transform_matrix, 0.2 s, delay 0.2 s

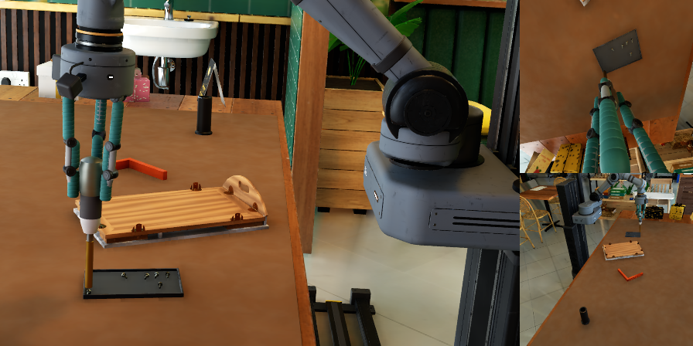R 568 110 170, 5 1 -100, -86 -50 -5, 37. Base. Camera 337 1227 528, -1 -96 -28, -100 -1 6
matrix: 0.500 -0.865 0.048 0.568 -0.866 -0.500 0.008 0.110 0.017 -0.046 -0.999 0.170; gripper: 0.037
base: 0.000 0.000 0.000

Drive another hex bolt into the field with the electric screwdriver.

matrix: 0.464 -0.868 0.178 0.541 -0.881 -0.429 0.201 0.076 -0.098 -0.250 -0.963 0.168; gripper: 0.020
